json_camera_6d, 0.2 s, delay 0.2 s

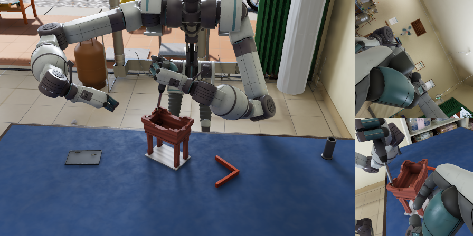R -279 -58 1509, 33 23 91, 86 33 -39, 2, tips 24 42 133, 27 75 135, 9 54 93. L -93 -238 1507, -50 -65 57, 83 -18 53, 0, tips 48 -80 126, 30 -52 80, 7 -50 80. Base. Camera 1803, 0 -83 -55
{"right": {"position": [-0.279, -0.058, 1.509], "rotation": [0.391, -0.916, 0.090, 0.859, 0.328, -0.394], "gripper": 0.002, "thumb": [0.024, 0.042, 0.133], "index": [0.027, 0.075, 0.135], "middle": [0.009, 0.054, 0.093]}, "left": {"position": [-0.093, -0.238, 1.507], "rotation": [0.245, -0.739, -0.627, 0.829, -0.176, 0.532], "gripper": 0.000, "thumb": [0.048, -0.080, 0.126], "index": [0.030, -0.052, 0.080], "middle": [0.007, -0.050, 0.080]}, "base": [0.000, 0.000, 0.000]}

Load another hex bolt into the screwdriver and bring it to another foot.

{"right": {"position": [-0.279, -0.059, 1.509], "rotation": [0.391, -0.916, 0.090, 0.859, 0.328, -0.394], "gripper": 0.002, "thumb": [0.024, 0.042, 0.133], "index": [0.027, 0.074, 0.135], "middle": [0.009, 0.054, 0.092]}, "left": {"position": [-0.091, -0.238, 1.506], "rotation": [0.245, -0.742, -0.625, 0.829, -0.174, 0.532], "gripper": 0.000, "thumb": [0.043, -0.089, 0.119], "index": [0.031, -0.056, 0.070], "middle": [0.008, -0.052, 0.076]}, "base": [0.000, 0.000, 0.000]}
